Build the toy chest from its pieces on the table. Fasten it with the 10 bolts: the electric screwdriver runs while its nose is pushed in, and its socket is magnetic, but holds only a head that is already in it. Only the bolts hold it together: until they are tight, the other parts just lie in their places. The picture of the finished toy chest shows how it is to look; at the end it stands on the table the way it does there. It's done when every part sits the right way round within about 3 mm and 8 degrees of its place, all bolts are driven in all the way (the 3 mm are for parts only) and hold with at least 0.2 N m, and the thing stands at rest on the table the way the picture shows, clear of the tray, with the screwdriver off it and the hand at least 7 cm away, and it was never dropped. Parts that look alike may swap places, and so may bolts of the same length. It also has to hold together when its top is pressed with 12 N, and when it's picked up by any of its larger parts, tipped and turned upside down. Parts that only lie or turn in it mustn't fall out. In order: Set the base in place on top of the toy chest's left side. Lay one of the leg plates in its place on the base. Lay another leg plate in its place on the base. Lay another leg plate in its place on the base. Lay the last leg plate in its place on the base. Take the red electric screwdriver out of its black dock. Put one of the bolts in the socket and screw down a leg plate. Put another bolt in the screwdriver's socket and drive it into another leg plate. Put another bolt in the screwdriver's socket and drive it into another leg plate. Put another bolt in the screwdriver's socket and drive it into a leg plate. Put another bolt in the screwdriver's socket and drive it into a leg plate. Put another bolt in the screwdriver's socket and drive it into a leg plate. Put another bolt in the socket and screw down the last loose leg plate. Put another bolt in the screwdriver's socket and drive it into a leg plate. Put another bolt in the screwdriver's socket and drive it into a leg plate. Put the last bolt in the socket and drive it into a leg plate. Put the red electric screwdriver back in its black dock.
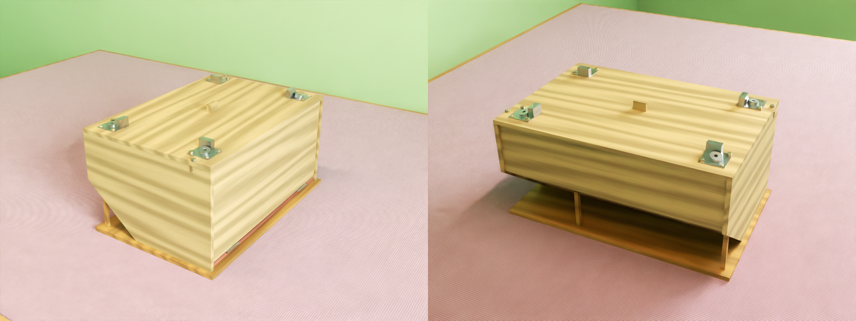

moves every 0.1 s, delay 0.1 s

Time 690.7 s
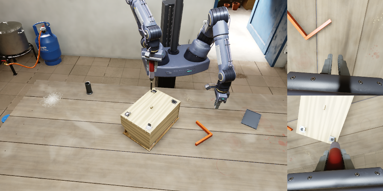C542 R516677503501600500403501525031e486581566 L614724476500600500509500600014e601605526

hold
hold
hold
hold
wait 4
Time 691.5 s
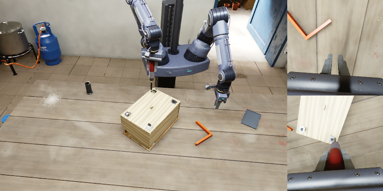C542 R516677503501600500403501525031e486581566 L614724476500600500509500600014e601605526

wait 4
R500500502
R501501502
hold
R501500502
R500501502
